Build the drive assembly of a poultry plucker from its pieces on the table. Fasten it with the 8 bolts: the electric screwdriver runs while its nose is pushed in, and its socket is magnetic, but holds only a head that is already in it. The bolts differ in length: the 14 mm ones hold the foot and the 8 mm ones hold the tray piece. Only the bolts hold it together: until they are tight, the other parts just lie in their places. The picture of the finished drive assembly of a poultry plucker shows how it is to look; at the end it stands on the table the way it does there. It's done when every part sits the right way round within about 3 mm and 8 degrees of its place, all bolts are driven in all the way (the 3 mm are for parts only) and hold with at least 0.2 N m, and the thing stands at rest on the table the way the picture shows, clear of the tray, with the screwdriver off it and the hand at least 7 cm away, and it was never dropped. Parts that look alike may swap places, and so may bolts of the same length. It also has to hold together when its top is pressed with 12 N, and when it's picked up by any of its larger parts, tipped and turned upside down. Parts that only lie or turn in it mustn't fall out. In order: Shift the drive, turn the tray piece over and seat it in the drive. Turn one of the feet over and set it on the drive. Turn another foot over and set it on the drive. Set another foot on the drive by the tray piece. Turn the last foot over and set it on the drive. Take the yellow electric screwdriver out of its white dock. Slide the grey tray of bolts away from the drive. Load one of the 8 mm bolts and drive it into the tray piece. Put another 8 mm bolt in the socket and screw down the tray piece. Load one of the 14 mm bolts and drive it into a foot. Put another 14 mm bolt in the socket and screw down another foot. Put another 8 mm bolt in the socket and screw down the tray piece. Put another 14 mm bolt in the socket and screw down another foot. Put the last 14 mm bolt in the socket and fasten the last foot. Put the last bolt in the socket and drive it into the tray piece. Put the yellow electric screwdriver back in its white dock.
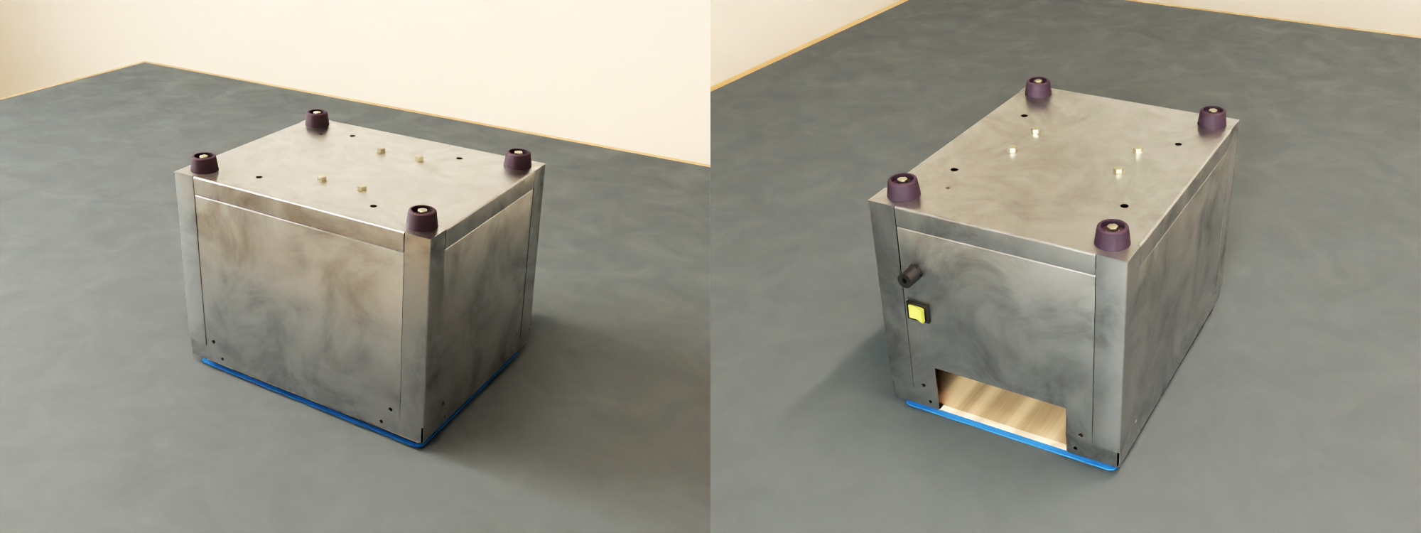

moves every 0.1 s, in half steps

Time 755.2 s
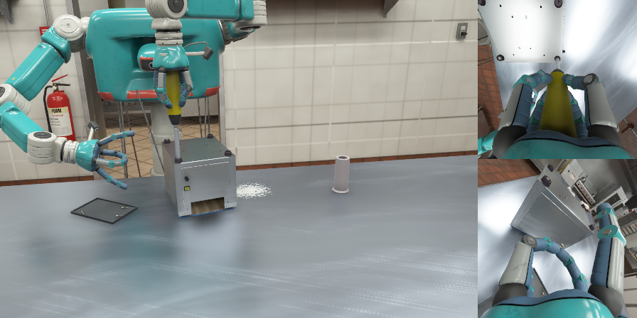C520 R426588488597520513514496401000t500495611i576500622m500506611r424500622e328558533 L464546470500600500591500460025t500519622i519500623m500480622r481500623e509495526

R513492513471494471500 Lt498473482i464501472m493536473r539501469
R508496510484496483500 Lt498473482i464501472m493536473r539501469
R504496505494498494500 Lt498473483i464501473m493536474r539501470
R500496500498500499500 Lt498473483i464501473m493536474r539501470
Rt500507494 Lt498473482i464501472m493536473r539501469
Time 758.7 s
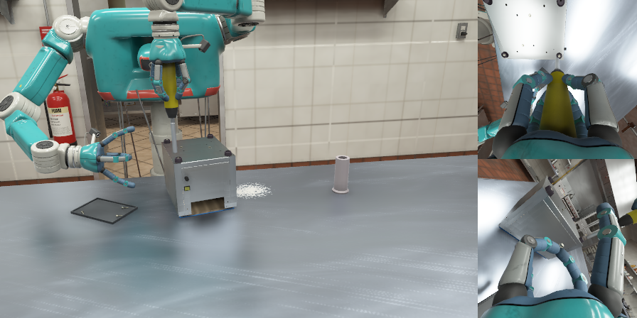C520 R428587490599508514515480403000t500495611i576500622m500506611r424500622e331563537 L461541471500600500591500460025t500519622i519500623m500480622r481500623e507492526

L487484511t498473483i464501473m493536474r539501469
L492490505t498473483i464501473m493536474r539501469
Lt498473482i464501472m493536473r539501468
Lt498473482i464501472m493536473r539501468
Lt498473483i464501473m493536474r539501469
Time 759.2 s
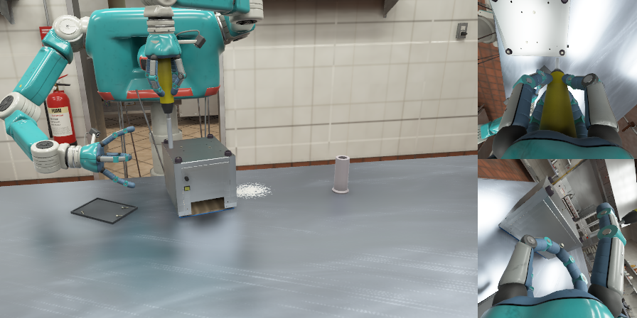C520 R428587490599508514515480403000t500495611i576500622m500506611r424500622e331563537 L459539472500600500591500460025t500519622i519500623m500480622r481500623e506491526

Lt498473482i464501472m493536473r539501469
Lt498473483i464501473m493536474r539501469
Lt498473483i464501473m493536474r539501469
Lt498473483i464501473m493536474r539501469
Lt498473482i464501472m493536473r539501468
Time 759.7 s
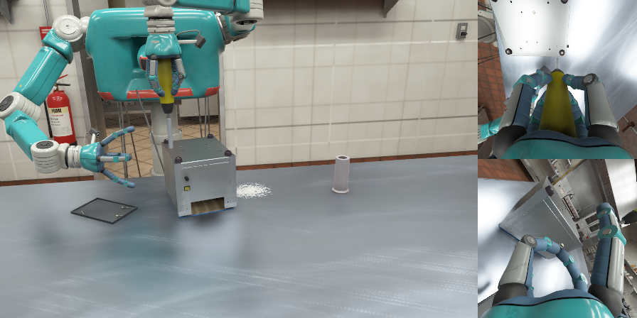C520 R428587489599508514515480403000t500495611i576500622m500506611r424500622e331563537 L459539472500600500591500460025t500519622i519500623m500480622r481500623e506491526

Lt498473482i464501472m493536473r539501468
Lt498473483i464501473m493536474r539501469
Lt498473482i464501472m493536473r539501469
Lt498473483i464501473m493536474r539501469
Lt498473483i464501473m493536474r539501469
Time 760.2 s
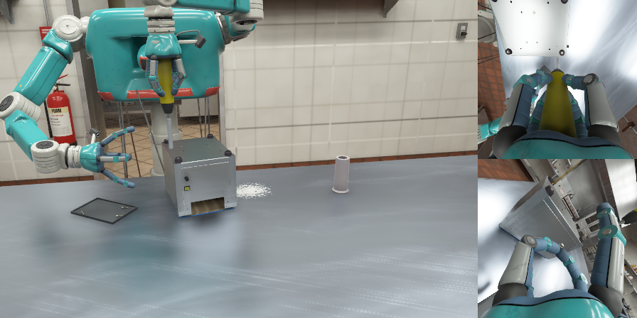C520 R428587489599508514515480403000t500495611i576500622m500506611r424500622e331563537 L459539472500600500591500460025t500519622i519500623m500480622r481500623e506491526

Lt498473483i464501473m493536474r539501469
Rt500507495 Lt498473482i464501472m493536473r539501468
Lt498473482i464501472m493536473r539501468
Lt498473483i464501473m493536474r539501469
Lt498473482i464501472m493536473r539501469
Lt498473483i464501473m493536474r539501469
Lt498473483i464501473m493536474r539501469
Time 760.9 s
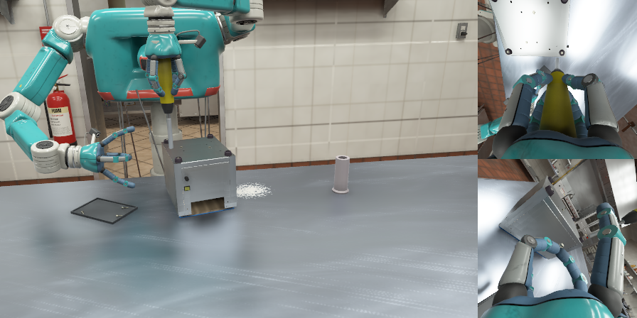C520 R428587489599508514515480403000t500495611i576500622m500506611r424500622e331563537 L459539472500600500591500460025t500519622i519500623m500480622r481500623e506491526

Lt498473483i464501473m493536474r539501469
Lt498473482i464501472m493536473r539501468
Lt498473482i464501472m493536473r539501468
Lt498473483i464501473m493536474r539501469
Lt498473482i464501472m493536473r539501469
Lt498473483i464501473m493536474r539501469
Lt498473483i464501473m493536474r539501469
Lt498473483i464501473m493536474r539501469
Lt498473482i464501472m493536473r539501468
Lt498473482i464501472m493536473r539501468
